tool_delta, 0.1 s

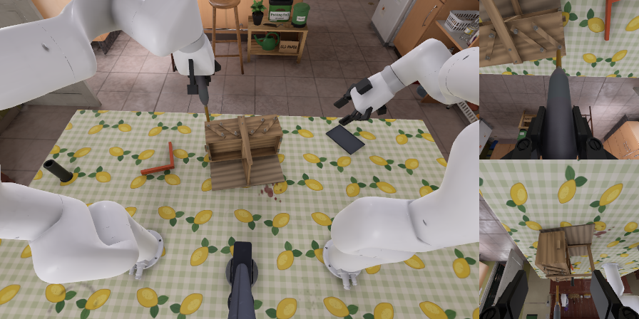R 353 542 556, -57 82 2, -3 0 -100, 75. L -119 423 581, 1 94 34, -100 0 1, 32. Camera 796, 0 83 55, 100 0 0

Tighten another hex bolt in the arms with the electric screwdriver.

R500500500 L496485491500500500470
